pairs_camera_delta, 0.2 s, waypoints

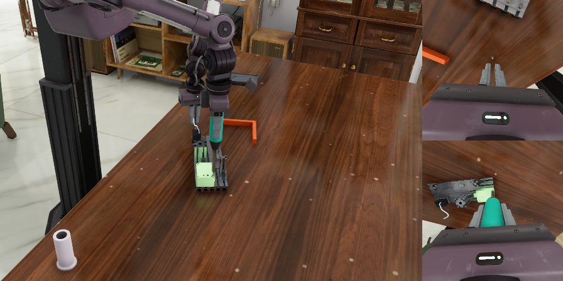R 13 -30 1245, -4 84 54, 9 54 -84, 36. L -63 -79 1663, -4 84 54, -95 14 -29, 8. Base. Camera 873, 4 -84 -54

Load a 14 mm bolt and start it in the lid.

R: position x=+0 y=+1 z=+0 rotation rx=-0.1 ry=+0.0 rz=-0.2 grip=-10 | L: position x=+0 y=+0 z=+0 grip=+1 | base forward=+0 left=+0 turn_left=+0.0
